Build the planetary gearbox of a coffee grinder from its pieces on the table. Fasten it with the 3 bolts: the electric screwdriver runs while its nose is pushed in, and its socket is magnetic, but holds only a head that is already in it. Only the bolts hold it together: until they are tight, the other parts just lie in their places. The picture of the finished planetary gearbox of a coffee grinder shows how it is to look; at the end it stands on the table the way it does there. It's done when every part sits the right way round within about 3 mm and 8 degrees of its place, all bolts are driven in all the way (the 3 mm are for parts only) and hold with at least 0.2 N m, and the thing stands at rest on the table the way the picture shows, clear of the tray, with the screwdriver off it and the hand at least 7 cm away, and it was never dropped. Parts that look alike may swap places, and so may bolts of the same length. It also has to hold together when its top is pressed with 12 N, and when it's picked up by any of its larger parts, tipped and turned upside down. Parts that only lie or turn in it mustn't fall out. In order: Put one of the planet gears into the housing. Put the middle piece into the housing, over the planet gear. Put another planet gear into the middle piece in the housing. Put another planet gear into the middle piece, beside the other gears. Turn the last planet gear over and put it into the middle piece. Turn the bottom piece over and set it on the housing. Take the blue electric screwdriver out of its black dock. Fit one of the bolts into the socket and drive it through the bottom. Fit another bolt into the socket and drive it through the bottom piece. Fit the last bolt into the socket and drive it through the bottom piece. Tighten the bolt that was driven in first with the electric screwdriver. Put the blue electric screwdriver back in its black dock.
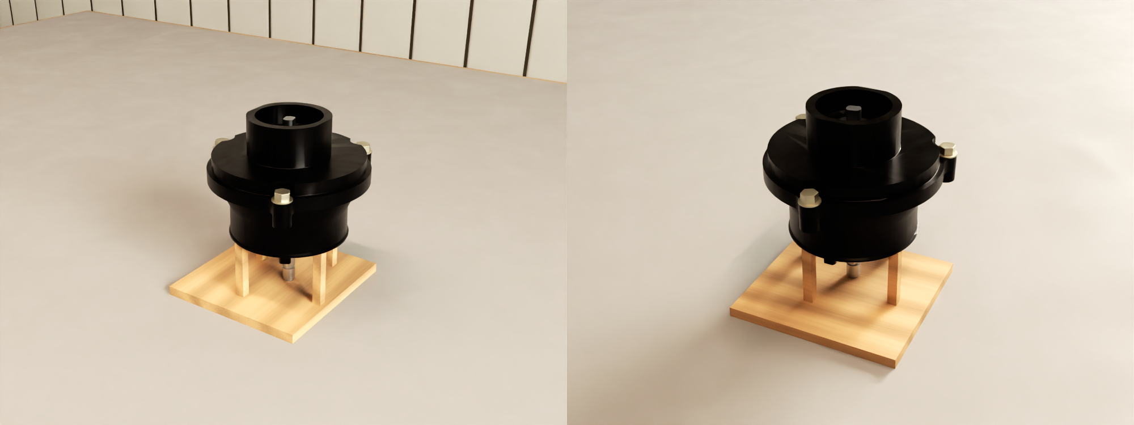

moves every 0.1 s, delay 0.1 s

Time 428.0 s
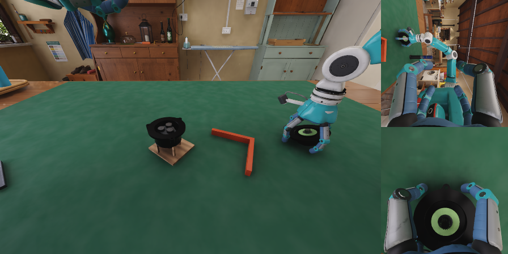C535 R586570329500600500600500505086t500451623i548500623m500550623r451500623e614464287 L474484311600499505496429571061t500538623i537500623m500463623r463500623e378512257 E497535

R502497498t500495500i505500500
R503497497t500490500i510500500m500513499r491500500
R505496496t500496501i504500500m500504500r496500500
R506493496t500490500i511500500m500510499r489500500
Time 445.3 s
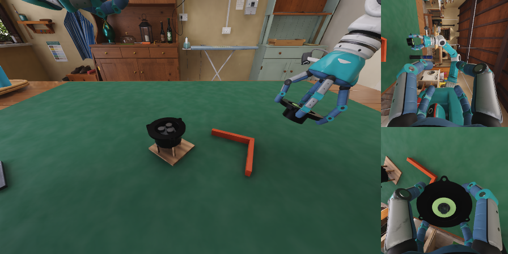C535 R567540323463593497571526435087t500447624i549500623m500547623r450500623e623451276 L474485311600499505496429571061t500538623i537500623m500463623r463500623e378512257 E497535

R482484496492516509500i466495493r534495493
R483485496491516508500i466495493r533495493
R482484496491516509500i466495493r533495493
R481484496490515509500i466495493r533495493
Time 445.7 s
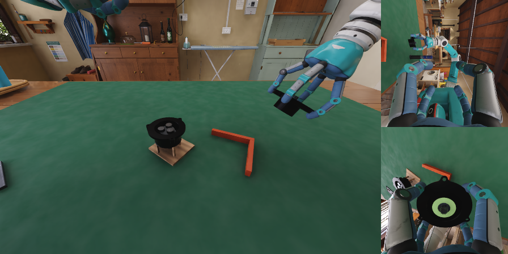C535 R559534322451587497548524416087t500447624i549500623m500547623r450500623e624450275 L474485311600499505496429571061t500538623i537500623m500463623r463500623e378512256 E497535

R481485495489515509500i466495493r534495493
R481484495489515508500i466494493r533495493
R482482496489514508500i466494493m501471494r533494493
R482481496488514509500i466494493m501471494r533494493
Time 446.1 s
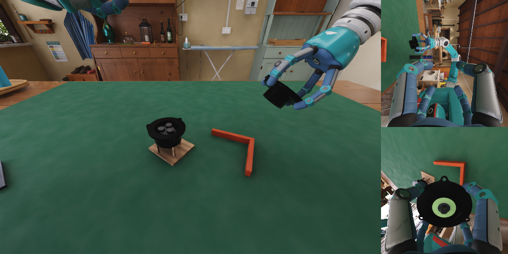C535 R550528320439579496524514404087t500447624i549500623m500547623r450500623e624450275 L474485311600499505496429571061t500538623i537500623m500463623r463500623e378512256 E497535

R482482496487513509500i466494493m501471494r533494493
R482482497487513508500i466494493m501471494r533494493
R482483496487512508500i466494493m501471494r533494493
R482483495487512509500i466494493m501471494r533494493
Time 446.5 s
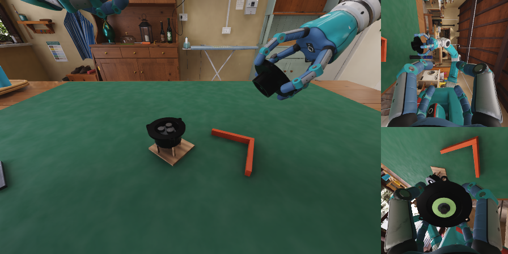C535 R543521319430571496505499400087t500447624i549500623m500547623r450500623e624449275 L474485311600499505496429571061t500538623i537500623m500463623r463500623e378512256 E497535

R482484495486512509500i466494493r533494493
R481483496485511508500i466494493r533494493
R480483497485510508500i466494493m501472494r533494493e494499505
R480483496485510508500i466494493m501472494r533494493
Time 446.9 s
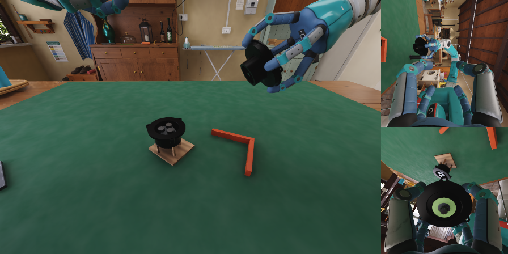C535 R533514318419559495487474404087t500447624i549500623m500547623r450500623e623450276 L474485311600499505496429571061t500538623i537500623m500463623r463500623e378512256 E497535

R480483495484510508500i466494493m501472494r533494493
R480482496484509509500i466494493m501472494r533494493
R482484496483508509500i466494493m501472494r533494493
R484485496483508508500i466494493m501472494r533494493
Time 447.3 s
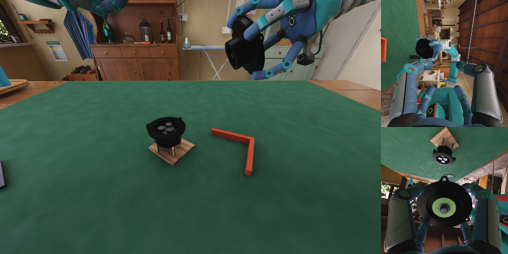C535 R521505315412547495478450416087t500447624i549500623m500547623r450500623e619449276 L472483310600499505496429571061t500538623i537500623m500463623r463500623e375510255 E497535

R483484496483507508500i466494493m501472494r533494493
R480483495483507509500i466494493m501472494r533494493
R479483495483506509500i466494493m501472494r533494493
R481483495483505508500i466494493m501472494r533494493
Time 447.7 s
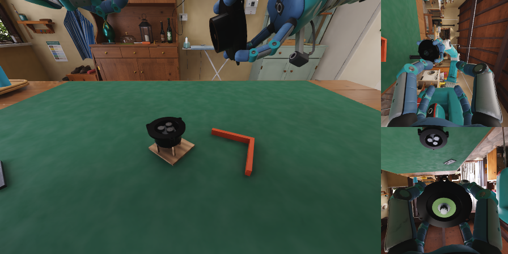C535 R513499314406534495477427436086t500447624i549500623m500547623r450500623e618452279 L472483310600499505496429571061t500538623i537500623m500463623r463500623e375511255 E497535

R481483495482505508500i466494493m501472494r533494493
R480483496482504508500i466494493m501472494r533494493
R481484496482503508500i466494493m501472494r533494493 L499498499
R482484496482503508500i466494493m501472494r533494493 L497498499
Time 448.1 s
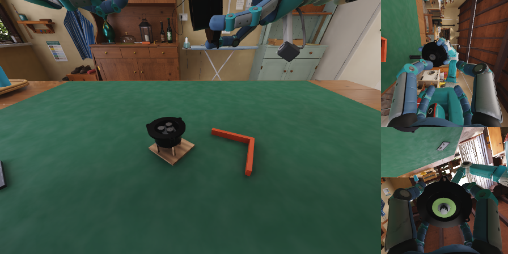C535 R504492312402520495484410460086t500447624i549500623m500547623r450500623e615456282 L472483310600499505496429571061t500538623i537500623m500463623r463500623e375511255 E497535

R482484496482503508500i466494493m501472494r533494493 L491498498
R482483497482502508500i466494493m501472494r533494493 L483498497
R483484498484501507500i466494493m501472494r533494493 L484498497
R486487498488501506500i466494493m501472494r533494493 L491498498
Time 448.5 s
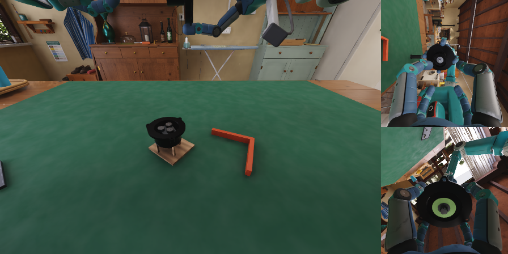C535 R497486311400508495493402484086t500447624i549500623m500547623r450500623e612461285 L469483310600499505496429571061t500538623i537500623m500463623r463500623e374510253 E497535

R492492498493501504500i466494493m501473494r533494493 L504498500
R497496498497500502500i466494493m501473494r533494493 L515498501
Ri466494493r533494493 L517498501
R500498499i466494493r533494493 L512498500
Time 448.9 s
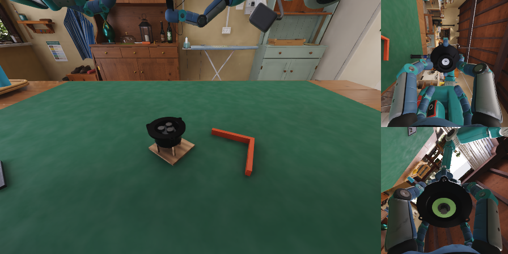C535 R492482311400500495500400500086t500447624i549500623m500547623r450500623e610464287 L468483310600499505496429571061t500538623i537500623m500463623r463500623e374510254 E497535

R500498499500500500500i466494493m501473495r533494493 L506498499
Ri466494493m501473495r533494493
Ri466494493m501473495r533494493
Ri466493493m501473495r533494493
Ri466493493m501473495r533493493
Ri466493493m501473495r533493493
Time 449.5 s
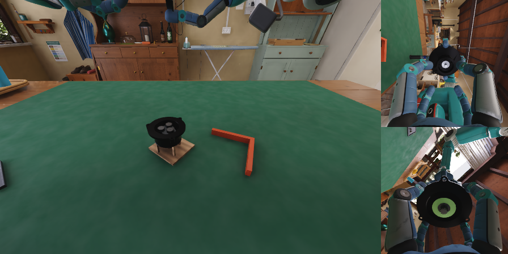C535 R492482311400500495500400500086t500447624i549500623m500547623r450500623e610464287 L471483310600499505496429571061t500538623i537500623m500463623r463500623e375510255 E497535

Ri466493493m501473495r533493493
Ri466493493m501473495r533493493
Ri466493493m501473495r533493493
Ri466493493m501473495r533493493
Ri466493493m501473495r533493493
Ri466493493m501473495r533493493
Ri466493493m501473495r533493493
Ri466493493m501473495r533493493
Ri466493493m501473495r533493493
Ri466493493m501474495r533493493
Ri466493493m501474495r533493493
Ri466493493m501474495r533493493
Ri466493493m501474495r533493493
Ri466493493m501474495r533493493
Ri466493493m501474495r533493493
Ri466493493m501474495r533493493
Ri466493493m501474495r533493493
Ri466493493m501474495r533493493
Ri466493493m501474495r533493493
Ri466493493m501474495r533493493
Ri466493493m501474495r533493493
Ri466493493m501474495r533493493
Ri466493493m501474495r533493493
Ri466493493m501474495r533493493
Ri466493493m501474495r533493493
Ri466493493m501474495r533493493
Ri466493493m501474495r533493493
Ri466493493m501474495r533493493
Ri466492493m501474495r533493493
Ri466492493m501474495r533492493
Ri466492493m501474495r533492493
Ri466492493m501475495r533492493 L503497499503500501500
Ri466492493m501475495r533492493 L506497499507500502500
Ri466492493m501475495r533492493 L509496499512501502500
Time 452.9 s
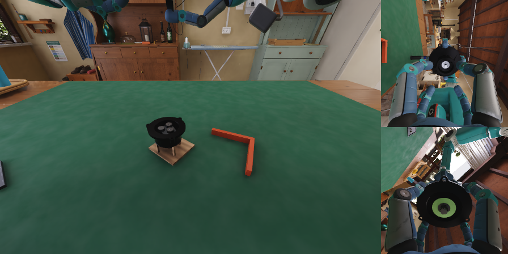C535 R492482311400500495500400500086t500447624i549500623m500547623r450500623e610464287 L472483310600500505497427568061t500538623i537500623m500463623r463500623e376510256 E497535

Ri466492493m501475495r533492493 L512496499516501503500
Ri466492493m501475495r533492493 L513497500518500503500
Ri466492493m501475495r533492493 L512497500518500503500
Ri466492493r533492493 L513497499516501503500
